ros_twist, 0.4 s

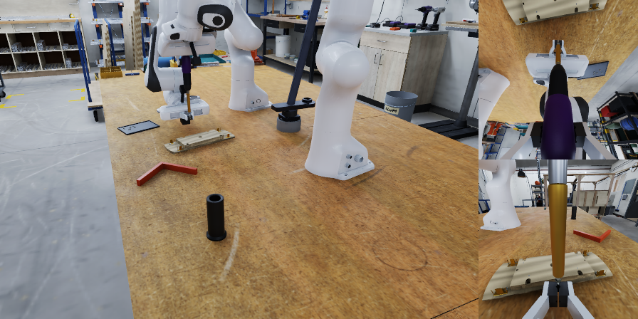R 399 -88 75, -4 99 -11, 100 4 0, 2. L 398 -78 292, 4 -46 -88, 100 8 0, 34. Camera 692 1173 509, -33 -84 -44, -93 37 0

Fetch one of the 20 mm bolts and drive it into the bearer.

right_twist: {linear: {x: 0.000, y: 0.000, z: 0.000}, angular: {x: 0.00, y: 0.00, z: 0.00}}
right_gripper: {position: 0.000}
left_twist: {linear: {x: 0.000, y: 0.003, z: -0.012}, angular: {x: 0.00, y: 0.00, z: 0.00}}
left_gripper: {position: 0.000}
